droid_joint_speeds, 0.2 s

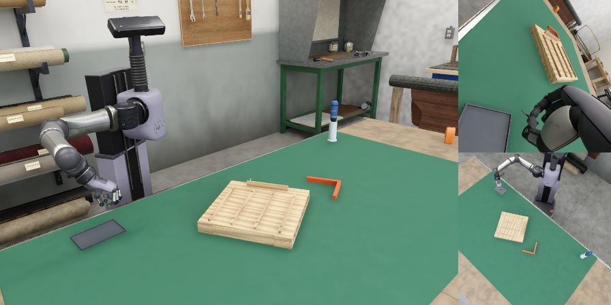R joints 86 120 91 89 -56 -71 -70, 263 -544 94, 0 -6 -100, 85 52 -3, 0, tips 15 34 90, 16 46 91, 5 37 58, -8 35 51. Torso joints 663. Base. Camera 1004 -1321 654, -36 86 -37, 93 37 -4

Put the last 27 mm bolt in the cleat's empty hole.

[-0.25, -0.26, 0.19, 0.51, -0.56, 0.68, 1.17, 1.00, 0.000, 0.000, 0.000, 0.000, 0.000, 0.000, 0.000, 0.000, 0.000, 0.000, 0.000, 0.000, 0.000, 0.000, 0.000, 0.00]
